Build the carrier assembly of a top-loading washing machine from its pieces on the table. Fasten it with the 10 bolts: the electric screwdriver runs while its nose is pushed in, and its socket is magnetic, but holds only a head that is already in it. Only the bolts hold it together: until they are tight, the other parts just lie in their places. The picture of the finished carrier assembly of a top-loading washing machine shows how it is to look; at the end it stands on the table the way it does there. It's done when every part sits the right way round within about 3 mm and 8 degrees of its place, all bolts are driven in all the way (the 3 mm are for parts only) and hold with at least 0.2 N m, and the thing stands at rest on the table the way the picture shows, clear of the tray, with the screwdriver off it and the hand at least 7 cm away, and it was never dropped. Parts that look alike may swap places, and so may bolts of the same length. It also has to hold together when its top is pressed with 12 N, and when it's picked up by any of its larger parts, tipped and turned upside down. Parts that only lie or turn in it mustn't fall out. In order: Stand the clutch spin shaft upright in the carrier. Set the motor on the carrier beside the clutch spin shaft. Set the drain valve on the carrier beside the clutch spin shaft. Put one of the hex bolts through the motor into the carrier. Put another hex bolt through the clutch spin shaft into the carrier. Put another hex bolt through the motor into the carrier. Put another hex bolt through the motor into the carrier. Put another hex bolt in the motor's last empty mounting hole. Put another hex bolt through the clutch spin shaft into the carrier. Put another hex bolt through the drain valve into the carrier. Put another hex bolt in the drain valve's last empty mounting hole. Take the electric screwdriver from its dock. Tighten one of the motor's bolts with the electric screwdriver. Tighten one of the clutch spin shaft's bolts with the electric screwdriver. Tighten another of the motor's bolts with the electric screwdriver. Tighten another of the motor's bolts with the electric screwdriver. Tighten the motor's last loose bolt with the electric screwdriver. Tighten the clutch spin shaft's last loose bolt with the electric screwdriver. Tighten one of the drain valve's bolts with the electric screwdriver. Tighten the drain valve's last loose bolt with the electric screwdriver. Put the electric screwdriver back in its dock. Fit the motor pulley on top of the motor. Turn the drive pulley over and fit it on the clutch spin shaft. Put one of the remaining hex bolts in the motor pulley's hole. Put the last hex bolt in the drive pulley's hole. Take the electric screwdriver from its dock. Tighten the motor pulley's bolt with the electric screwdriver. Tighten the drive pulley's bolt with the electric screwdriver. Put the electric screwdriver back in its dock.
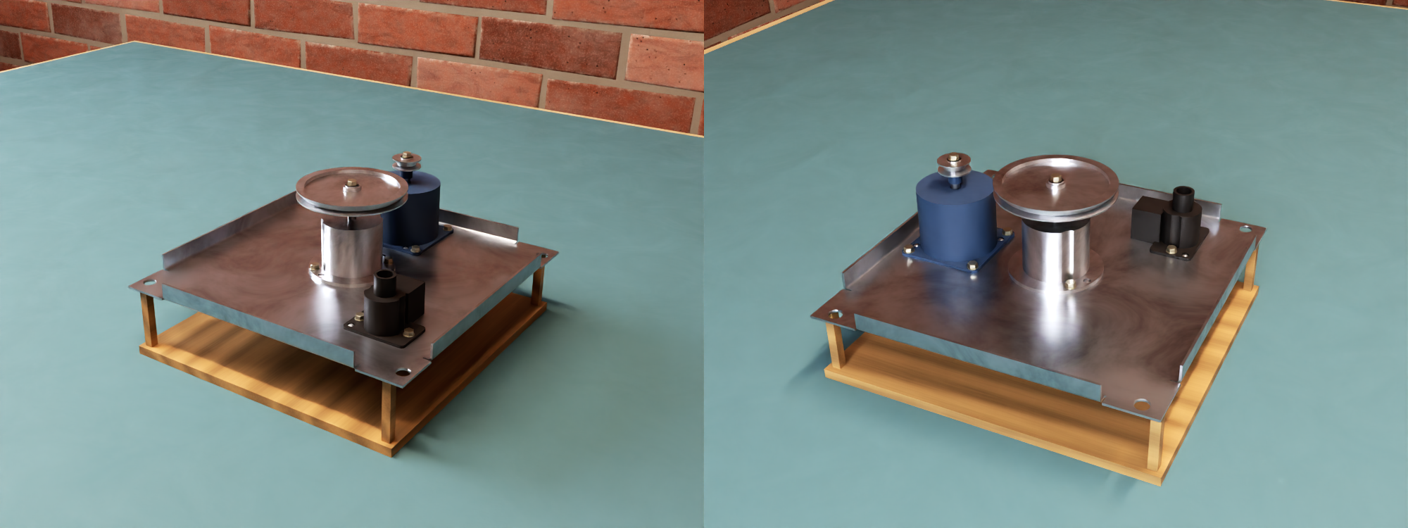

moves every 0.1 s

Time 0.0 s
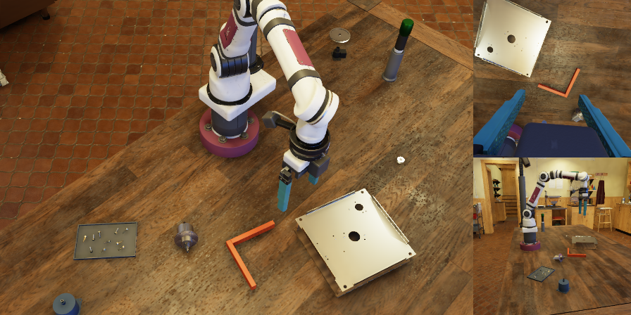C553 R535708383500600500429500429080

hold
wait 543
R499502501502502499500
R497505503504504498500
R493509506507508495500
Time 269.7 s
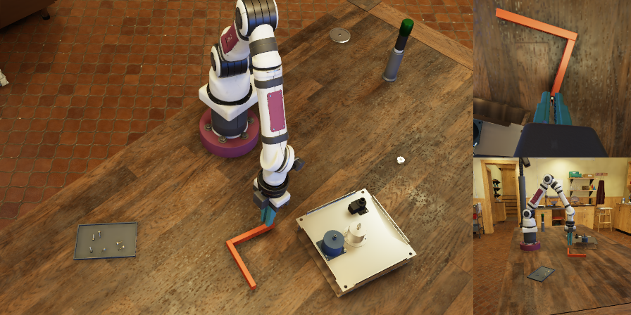C553 R527766402498600499438500578006

R557495504501508498500
R557495504500508498500
R555495504500508498500
R551497503500507498500
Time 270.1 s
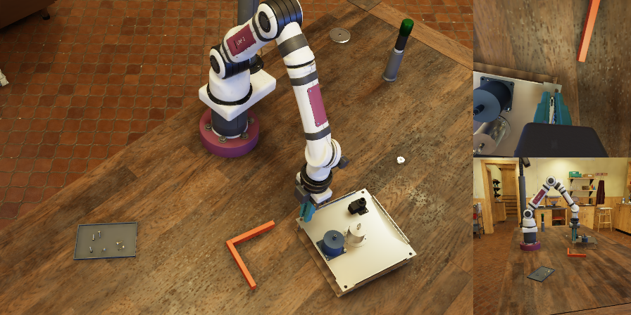C553 R550764404499600500447499585006

R544501502500506498500
R536504501500505498500
R526506501500504499500
R516507501
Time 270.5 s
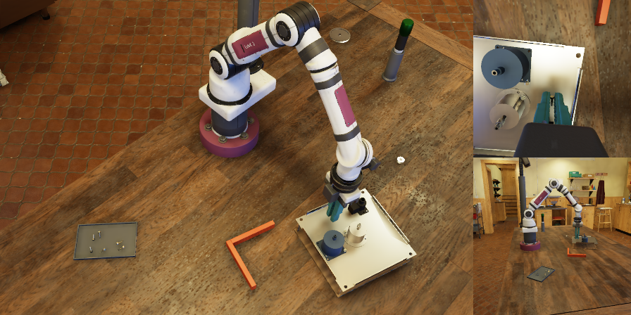C553 R565765405499600500454500589006

R508507501500501499500
R503507501
R501505500
R500503499500500499500
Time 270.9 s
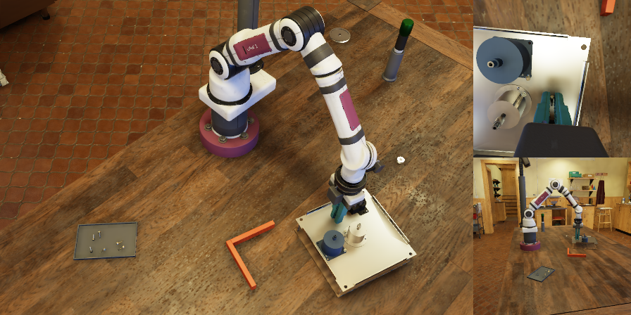C553 R567768405500600500454500589006

hold
R499501500
R500500500500500500507
R500500500
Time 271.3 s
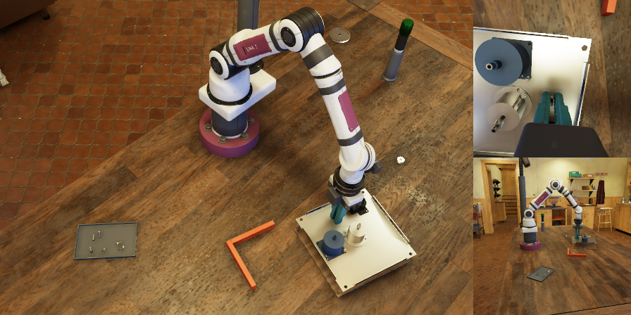C553 R567768405500600500455500589006

hold
hold
R500499500501500498500
R500498500503500493500
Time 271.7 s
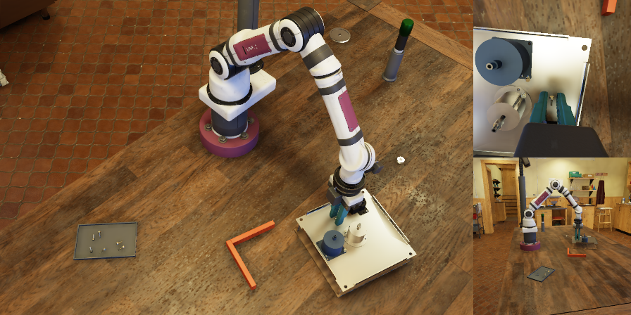C553 R567768405501600501454500589013

R501498501507500486500
R501497502511500479500
R501496502514500473500
R502496501515500470500
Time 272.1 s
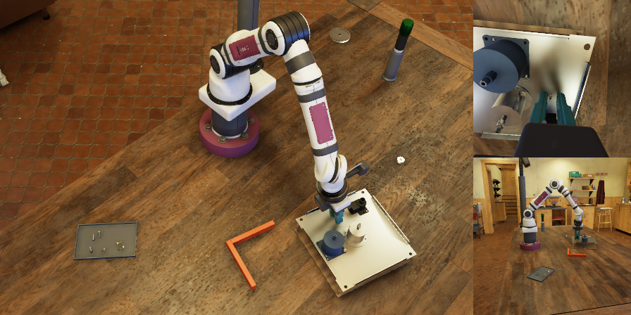C553 R567767406528595515455500589013

R503497500516500468500
R503498500516500468500
R501498500516500467500
R500498499515500467500
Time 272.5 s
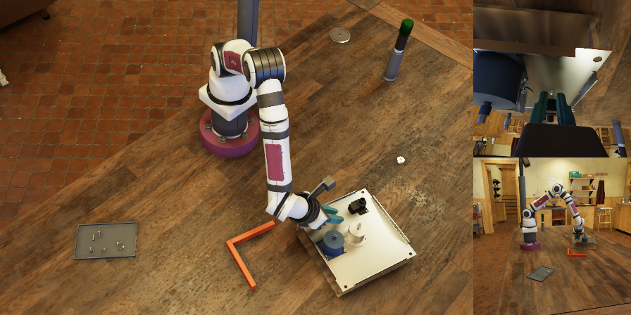C553 R568766406566567534455500589013

R500498499515500468500
R499499500515500470500
R499500500513500475500
R499501501510500482500
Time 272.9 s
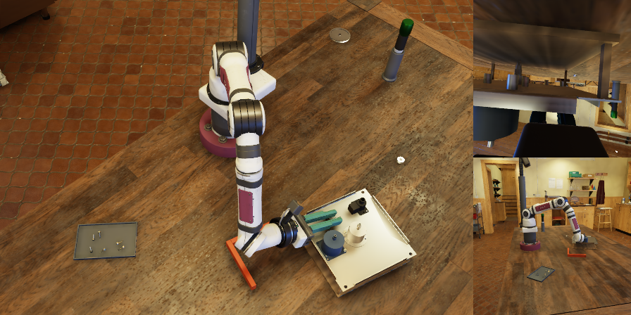C553 R568765405586526543455500589013

R499500501506500489500
hold
hold
hold
hold
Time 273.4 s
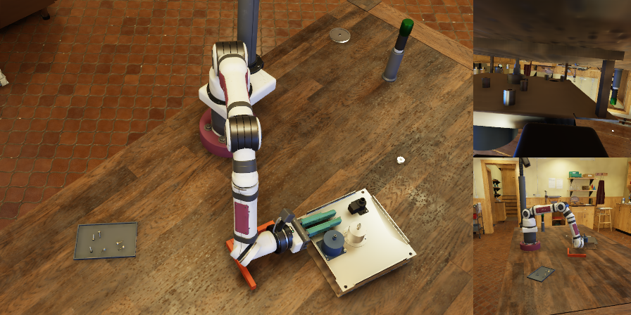C553 R567765406588515544455500589013

hold
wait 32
R500501500500499500500
R501502500500498500500
R501502500500497500500
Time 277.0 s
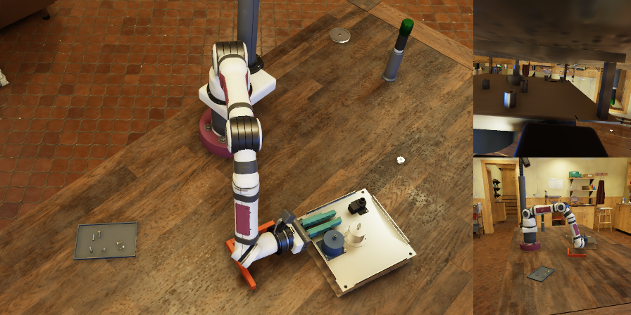C553 R568766406587515546453500588013

R501502500
R500502500500498500500
hold
R500501500
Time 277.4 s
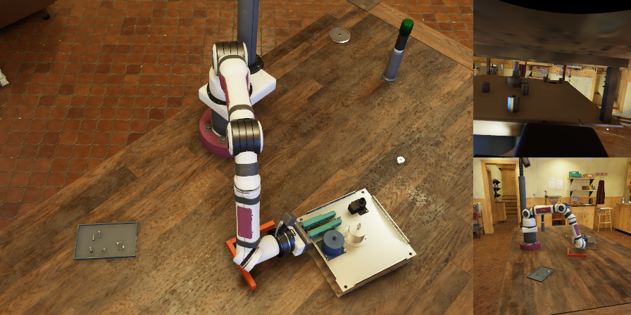C553 R568766405586515548451500587013

hold
R500500500500500500495
hold
hold
R500500500500500500497
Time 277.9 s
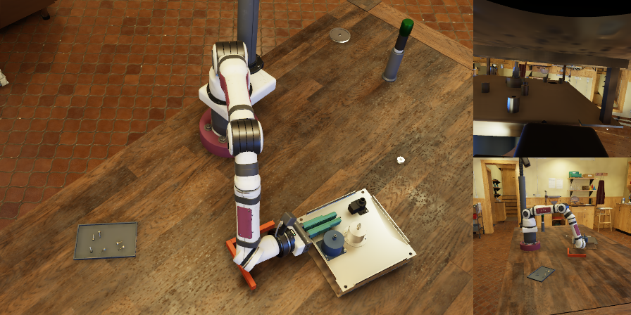C553 R568766405586515548451500587006

hold
hold
hold
hold
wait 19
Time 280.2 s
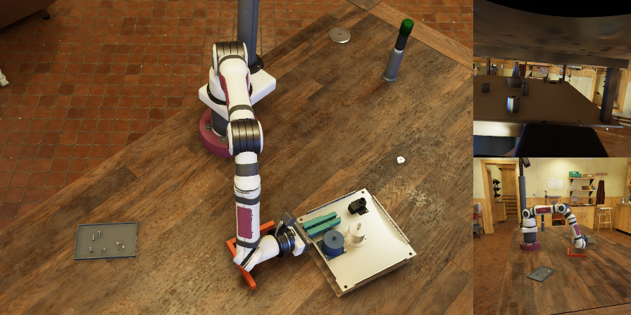C553 R568766405586515548451500587006

hold
hold
hold
hold
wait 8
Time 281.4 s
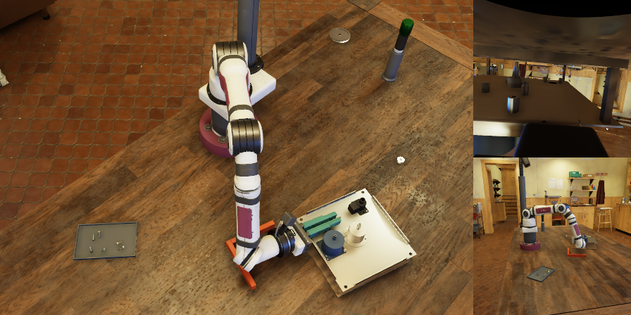C553 R568766405586515548451500587006

hold
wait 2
R500499500
R500496500
R500493500497500499500
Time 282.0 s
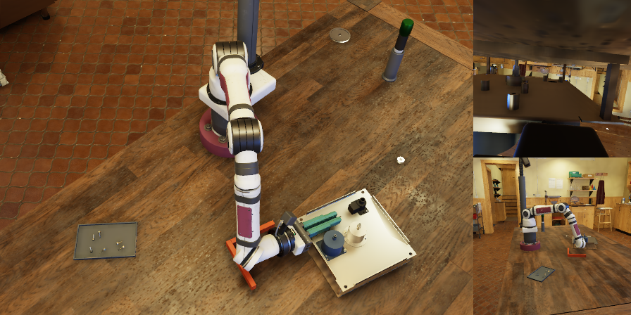C553 R568765406586515548451500587006

R501491499493499499500
R501490498487497498500
R500489497481495497500
R500490495475493496500
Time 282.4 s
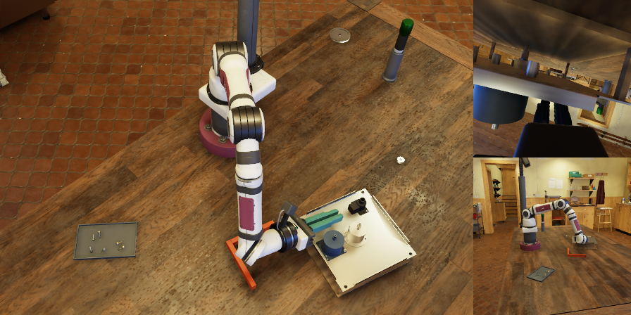C553 R568761405585523548447521582006

R501491494469491496500
R501492493466489496500
R500493492464487495500
R500494491464485495500
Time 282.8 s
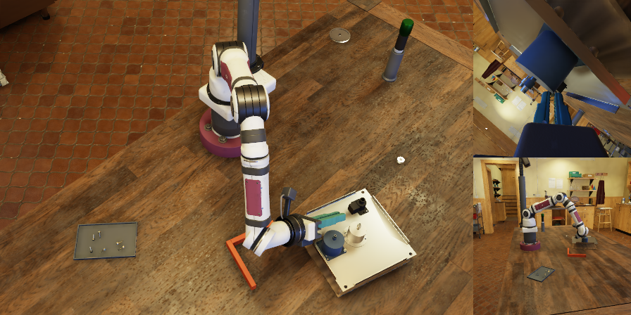C553 R568758401579541546439560551006

R500493491466484496500
R501493491467482497500
R501493492467481497500
R501493492467479498500
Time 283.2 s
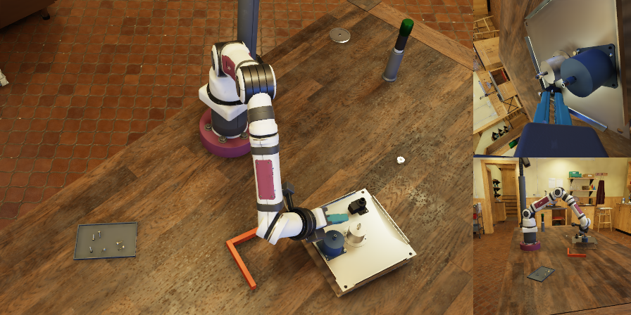C553 R568755398570559541436577500006

R501493491468478498500
R500493491470476499500
R499492492471475499500
R499493491472473500500
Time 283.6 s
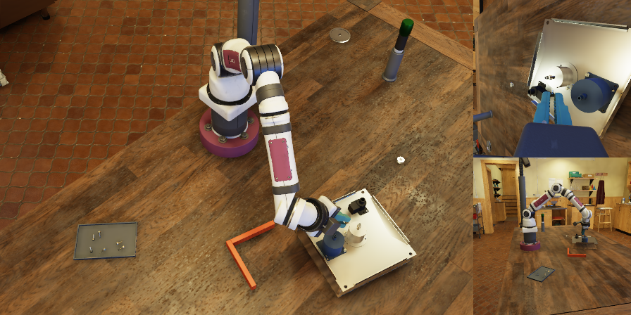C553 R568752395559573535445568452006

R499494490473472501500
R498495490475471501500
R497496490476470502500
R495498488477469503500
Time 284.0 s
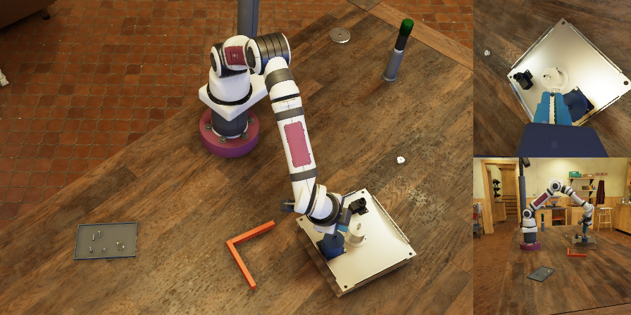C553 R567750390543587526479538410006

R494499487478468504500
R492501488480467504500
R492501488482467505500
R491501487483466506500
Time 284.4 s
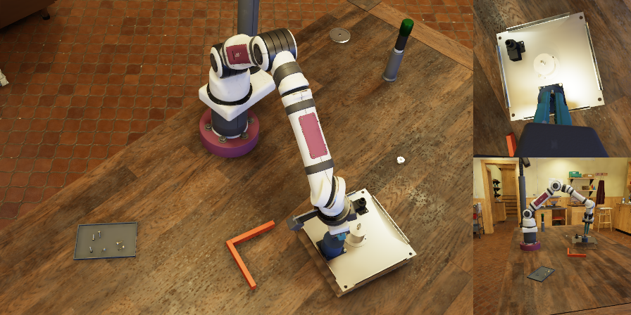C553 R564750384526595517524511404006

R492501487484465507500
R492501488486465508500
R491502488488466509500
R491506489490469508500
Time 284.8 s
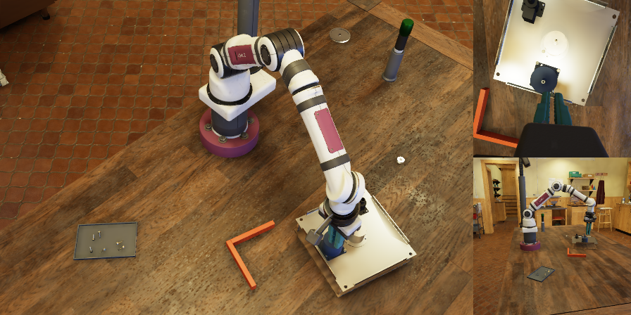C553 R560751379509599507568499427006

R493511491492473507500
R495515494494479506500
R497517496496485505500
R499517499497492503500
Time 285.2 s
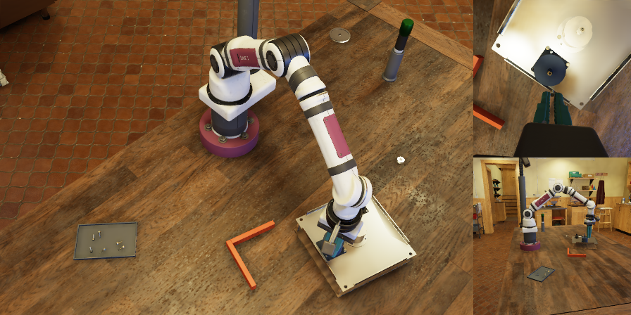C553 R558758377500600501586501449006

R501516500498496501500
R501512501
R501507501
hold
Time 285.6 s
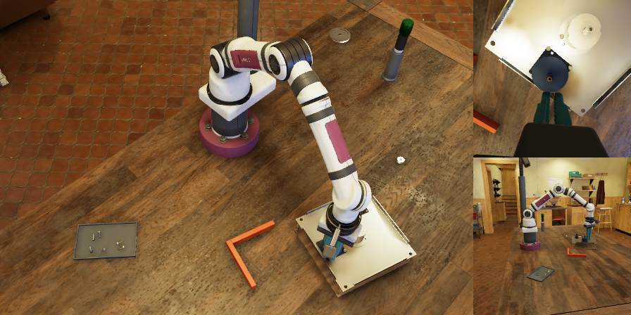C553 R558762377499600500587500451006

hold
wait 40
R500501500
R500503500
R500505500
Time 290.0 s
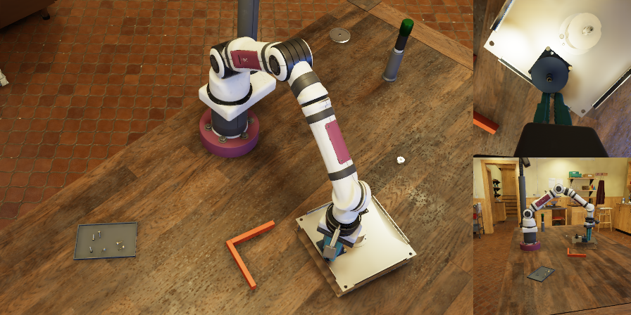C553 R559763377500600500587500450006

R500506500
R500505500
R500504500
R500503500
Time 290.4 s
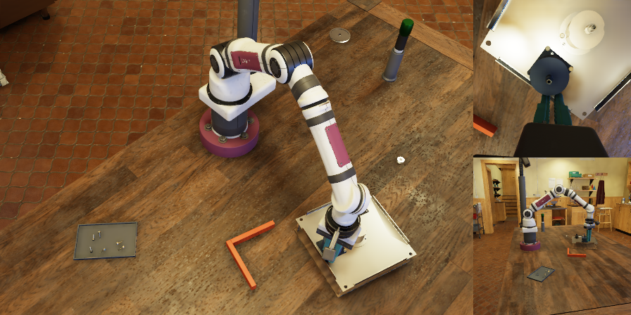C553 R559765377500600500587500450006

R500502500
R501501500
R501501500
R501501501
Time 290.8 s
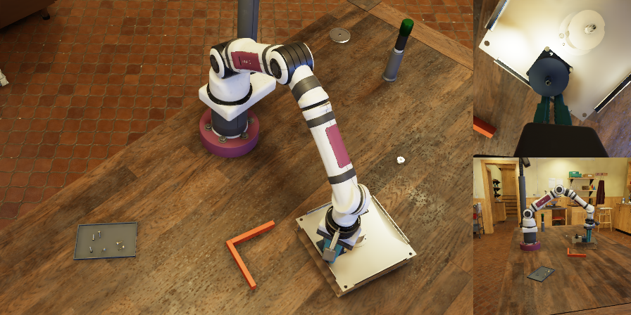C553 R559765377500600500587500450006

R499500501
hold
R499501499
hold
